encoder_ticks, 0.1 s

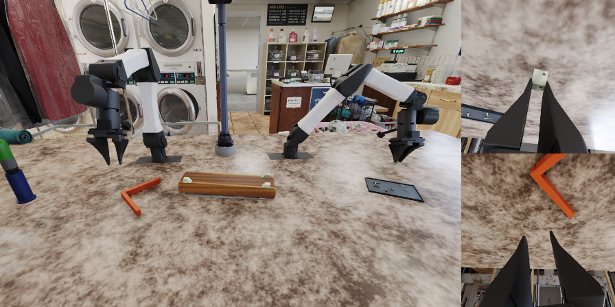R joints -5 -6 107 57 89 -18, 354 -334 897, 38 -1 -93, -21 97 -9, 28. L joints -78 37 78 64 66 -86, 176 716 782, 41 -5 -91, 14 99 0, 15. Camera 922 -11 1167, -91 4 -41, 5 100 -1
1993,1975,3271,2693,3055,1847,28,1158,2467,2931,2772,2798,1070,15

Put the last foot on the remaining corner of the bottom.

1993,1975,3271,2693,3055,1847,28,1176,2415,2962,2793,2799,1057,5
